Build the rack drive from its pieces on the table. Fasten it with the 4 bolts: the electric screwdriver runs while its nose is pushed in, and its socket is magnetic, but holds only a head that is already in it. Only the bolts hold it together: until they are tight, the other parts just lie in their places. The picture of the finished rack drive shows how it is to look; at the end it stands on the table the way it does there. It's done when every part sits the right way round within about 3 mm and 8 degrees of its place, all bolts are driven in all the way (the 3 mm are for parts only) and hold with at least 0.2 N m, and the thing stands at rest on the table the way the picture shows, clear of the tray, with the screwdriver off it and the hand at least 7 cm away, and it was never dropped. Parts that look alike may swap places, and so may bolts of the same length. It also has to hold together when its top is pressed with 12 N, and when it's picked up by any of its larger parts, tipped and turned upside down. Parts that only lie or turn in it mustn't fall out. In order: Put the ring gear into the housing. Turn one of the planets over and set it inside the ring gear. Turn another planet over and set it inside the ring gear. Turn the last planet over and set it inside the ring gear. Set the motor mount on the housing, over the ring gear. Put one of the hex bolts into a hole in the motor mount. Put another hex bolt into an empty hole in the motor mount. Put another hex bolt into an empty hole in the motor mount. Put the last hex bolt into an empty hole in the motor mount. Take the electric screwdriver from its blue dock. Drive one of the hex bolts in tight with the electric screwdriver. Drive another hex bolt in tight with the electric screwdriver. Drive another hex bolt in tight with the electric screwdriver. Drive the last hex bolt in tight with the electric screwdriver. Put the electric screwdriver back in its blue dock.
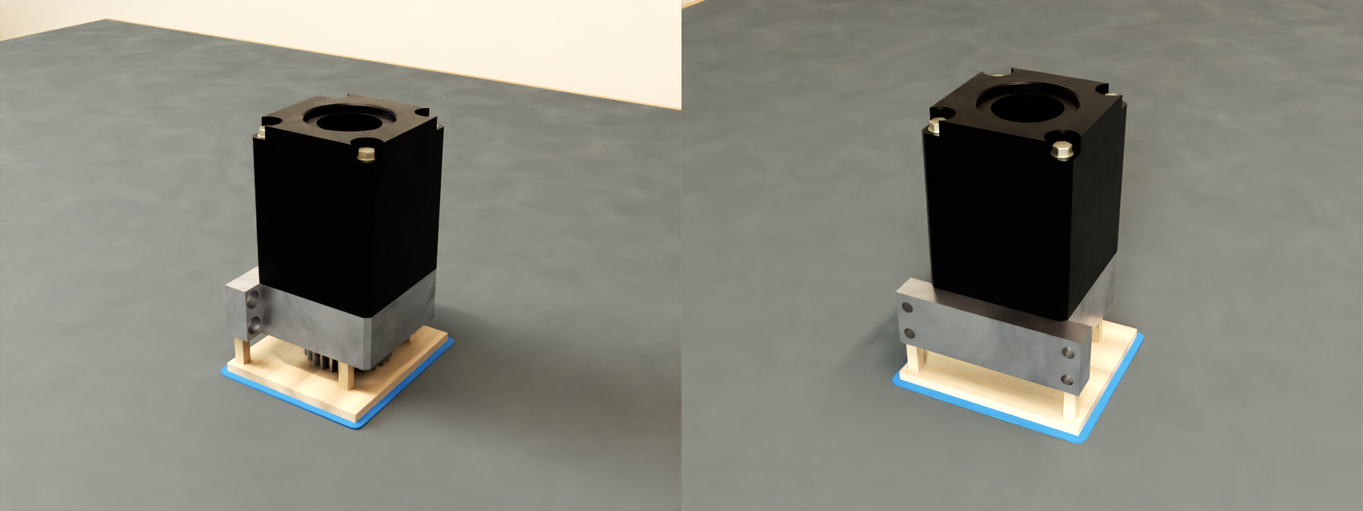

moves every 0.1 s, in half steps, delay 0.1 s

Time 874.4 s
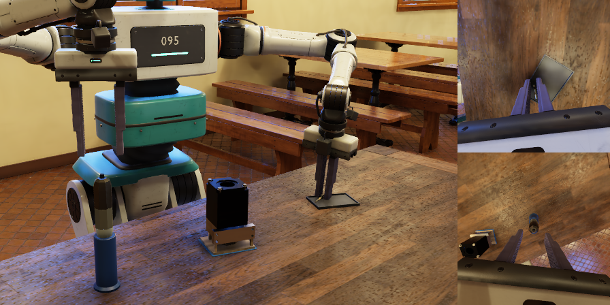C517 R446578493501600499401501485052e382529528 L563640608497599514581510443014e579550670

hold
hold
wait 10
L500494500
L500478500
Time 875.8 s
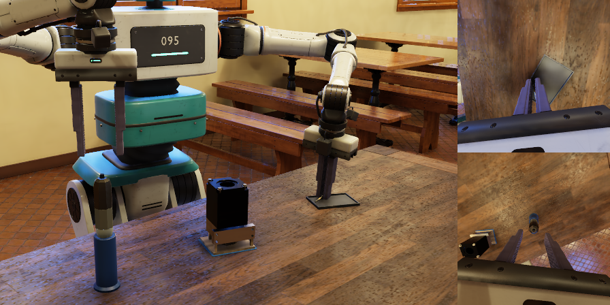C517 R446578493501600499401501485052e382529528 L563639608497599514581510443008e579550671

L495460496499506504500
L486448489496522515500
L476446479494540525500
L468460473490554533500
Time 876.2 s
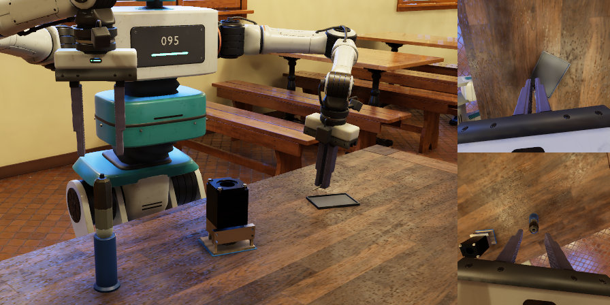C517 R446577493501600499401501485052e382529528 L560629605489599512570516430008e579547672

L463474470490560537500
L461480468487562538500
L461480468481560536500
L461480468475558536500
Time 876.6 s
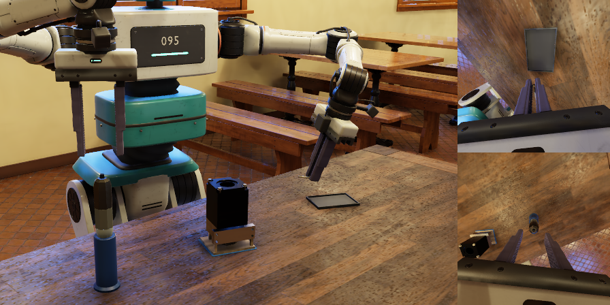C517 R446578493501600499401501485052e382529528 L551623599468594512525521406008e579549666

L461480468471556538500
L462478467467556538500
L462478467464554535500e498512479
L462480467459550534500
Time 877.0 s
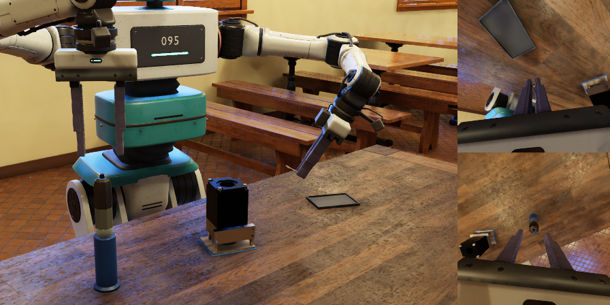C517 R446578493501600499401501485052e382530528 L542618593447584510480499402008e578552661

L464478465455548533500
L462478467452546534500
L465478466450542533500
L465478464446538529500
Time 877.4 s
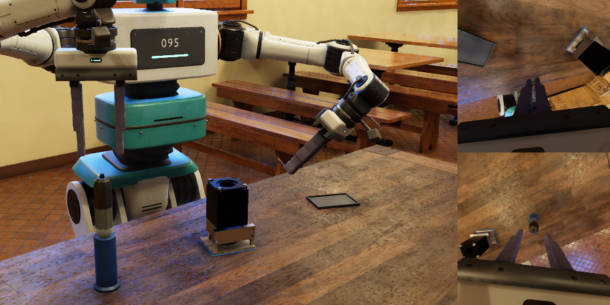C517 R446577493501600499401501485052e383530528 L534613586429570504454459421008e577558657

L465476464441534528500
L465476466440532527500
L466476465436530525500
L468476463433526522500
